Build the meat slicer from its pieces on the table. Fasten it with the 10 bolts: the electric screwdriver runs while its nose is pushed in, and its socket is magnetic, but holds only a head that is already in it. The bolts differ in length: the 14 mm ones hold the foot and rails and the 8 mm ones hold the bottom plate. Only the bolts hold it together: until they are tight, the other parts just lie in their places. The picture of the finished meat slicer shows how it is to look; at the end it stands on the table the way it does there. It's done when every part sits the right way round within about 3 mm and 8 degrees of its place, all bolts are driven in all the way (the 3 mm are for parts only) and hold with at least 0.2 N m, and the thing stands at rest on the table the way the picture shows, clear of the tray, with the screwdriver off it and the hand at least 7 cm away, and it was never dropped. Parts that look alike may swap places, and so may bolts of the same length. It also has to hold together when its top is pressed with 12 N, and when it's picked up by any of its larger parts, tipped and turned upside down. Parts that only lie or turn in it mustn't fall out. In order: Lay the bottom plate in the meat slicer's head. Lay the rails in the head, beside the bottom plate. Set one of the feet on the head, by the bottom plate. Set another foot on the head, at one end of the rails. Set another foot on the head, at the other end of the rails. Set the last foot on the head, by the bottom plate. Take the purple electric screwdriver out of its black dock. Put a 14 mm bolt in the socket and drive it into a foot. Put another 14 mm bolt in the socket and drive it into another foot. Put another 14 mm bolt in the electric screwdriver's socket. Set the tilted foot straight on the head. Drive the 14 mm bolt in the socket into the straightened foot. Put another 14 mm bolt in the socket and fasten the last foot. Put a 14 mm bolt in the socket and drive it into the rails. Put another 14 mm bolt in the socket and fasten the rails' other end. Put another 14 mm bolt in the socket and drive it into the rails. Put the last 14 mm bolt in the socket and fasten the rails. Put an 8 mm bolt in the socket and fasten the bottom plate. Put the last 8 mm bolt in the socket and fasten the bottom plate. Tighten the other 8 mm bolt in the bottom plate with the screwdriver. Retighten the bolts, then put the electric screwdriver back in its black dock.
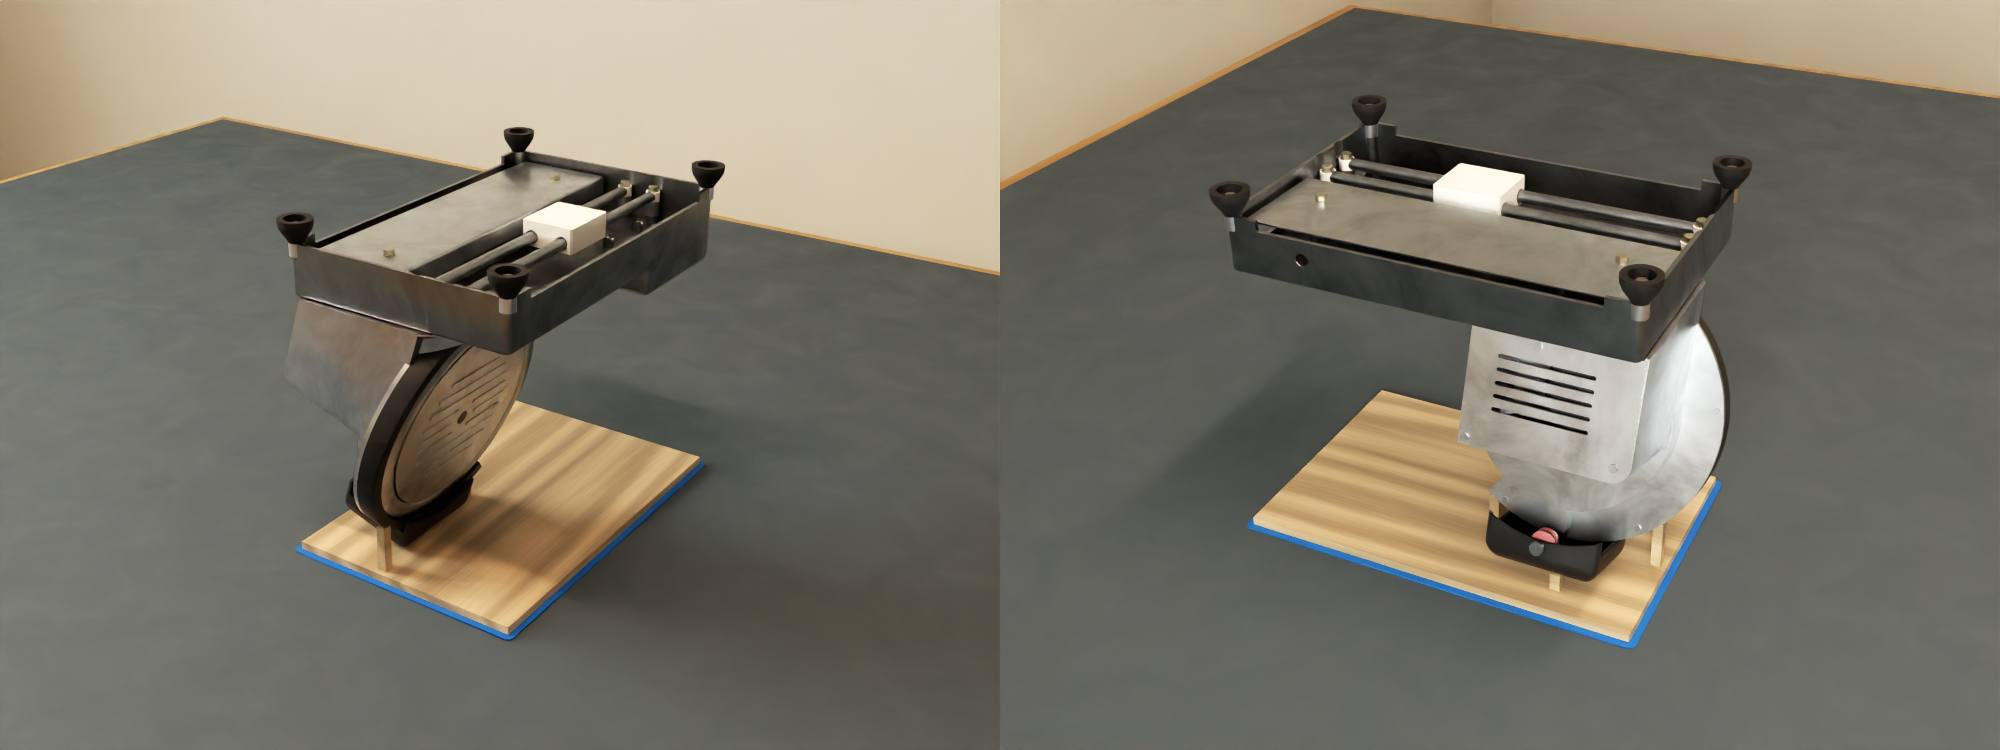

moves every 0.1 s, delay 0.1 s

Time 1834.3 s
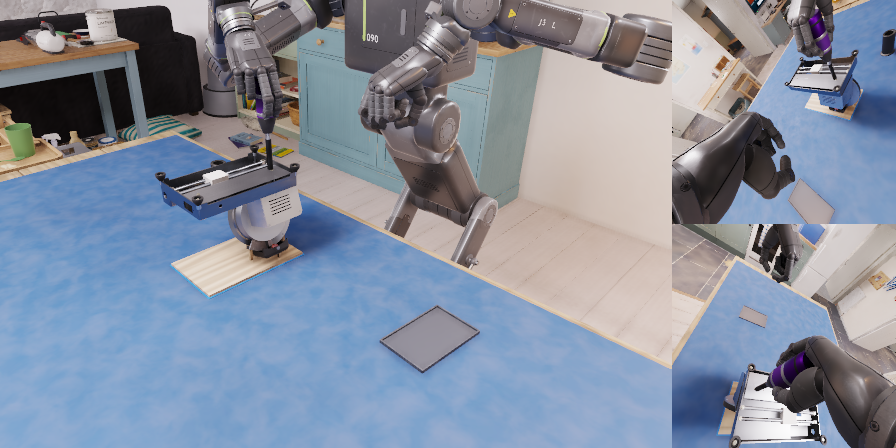C529 R464577500506600502543499410027t514528624i525570625m506571625r490543556l478542551e434573581 L520575463500600499598500517003t518467606i518440608m507457574r490460566l478461559e619544474

hold
R500499502
hold
hold
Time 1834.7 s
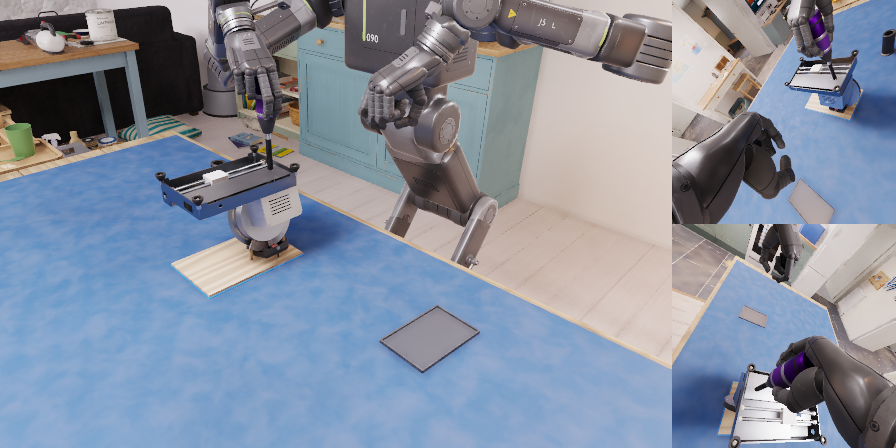C529 R464577500506600502543499410027t514528624i525570625m506571625r490543556l478542551e434573581 L520575463500600499598500517003t518467606i518440608m507457574r490460566l478461559e619544474

hold
hold
hold
hold
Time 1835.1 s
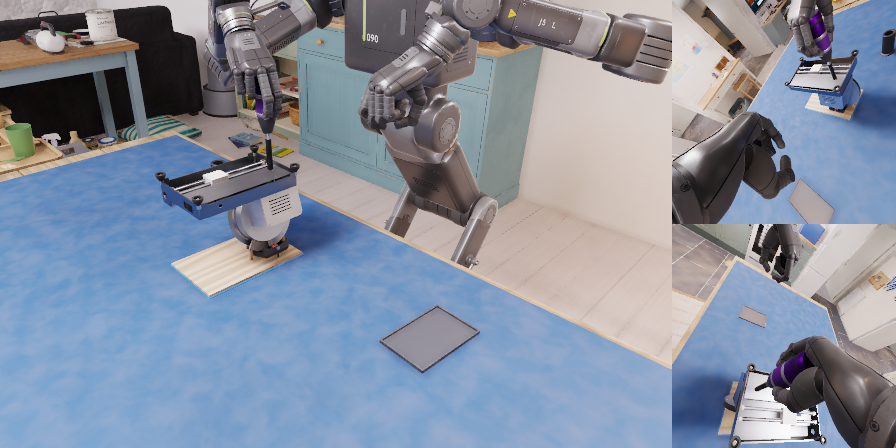C529 R464577500506600502543499410027t514528624i525570625m506571625r490543556l478542551e434573581 L520575463500600499598500517003t518467606i518440608m507457574r490460566l478461559e619544474

hold
hold
Rt503532487
R501498501
